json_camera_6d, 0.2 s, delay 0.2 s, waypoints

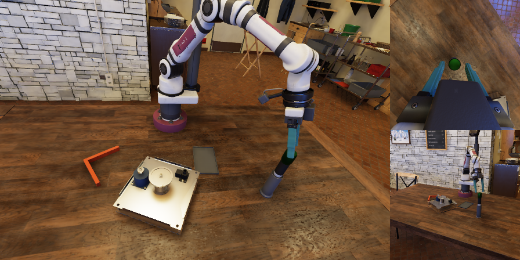R 286 51 525, 18 87 46, -55 47 -68, 52. Camera 1329, 11 -77 -62
{"arm": {"position": [0.286, 0.051, 0.525], "rotation": [0.814, 0.131, -0.566, -0.553, 0.474, -0.685], "gripper": 0.052}}

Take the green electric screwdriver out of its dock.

{"arm": {"position": [0.287, 0.092, 0.552], "rotation": [0.808, 0.136, -0.574, -0.563, 0.466, -0.683], "gripper": 0.052}}
